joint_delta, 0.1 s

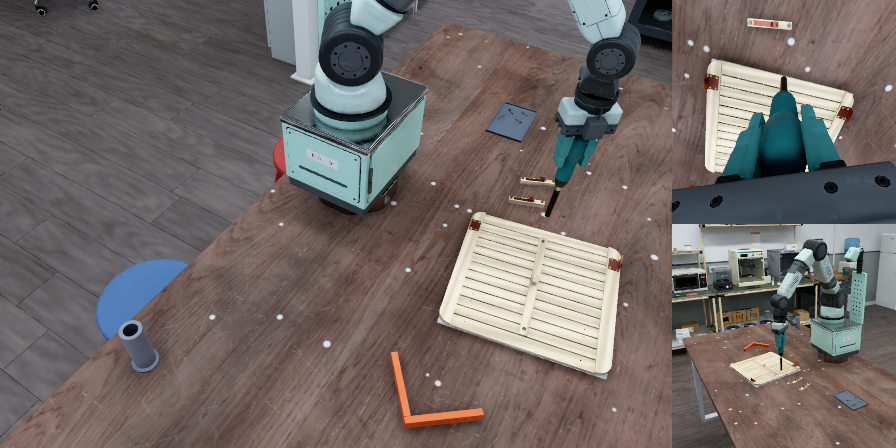R joints -29 31 -16 114 13 37 61, 419 91 213, 0 -1 -100, 82 57 -1, 34. Camera 485 -837 903, -37 57 -73, 84 54 0

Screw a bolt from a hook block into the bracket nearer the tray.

R439504502497502500561466
